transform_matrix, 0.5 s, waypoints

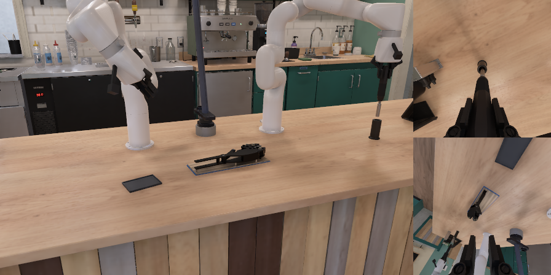R 430 -329 1079, -8 59 -80, -82 -49 -29, 19. L 331 718 1063, 0 0 -100, -39 -92 0, 28. Camera 1464 -474 1268, -90 29 -32, 31 95 -1
right matrix: 0.564 -0.822 -0.076 0.430 -0.638 -0.493 0.592 -0.329 -0.524 -0.285 -0.803 1.079; gripper: 0.019
left matrix: 0.922 -0.388 0.002 0.331 -0.388 -0.922 0.004 0.718 0.000 -0.005 -1.000 1.063; gripper: 0.028

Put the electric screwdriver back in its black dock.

right matrix: 0.564 -0.822 -0.078 0.430 -0.637 -0.493 0.593 -0.329 -0.526 -0.285 -0.801 1.079; gripper: 0.018
left matrix: 0.925 -0.381 0.001 0.332 -0.381 -0.925 0.003 0.719 0.000 -0.003 -1.000 1.018; gripper: 0.012
